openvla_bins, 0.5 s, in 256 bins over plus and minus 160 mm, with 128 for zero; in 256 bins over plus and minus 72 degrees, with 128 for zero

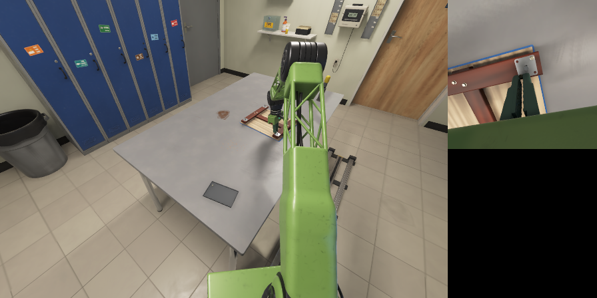R 343 -107 1194, 15 82 55, -68 49 -55, 6. Base. Head -5 42. Camera 748, 0 -74 -67

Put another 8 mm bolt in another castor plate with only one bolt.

129 130 130 128 128 128 0 128 128 128 128 128
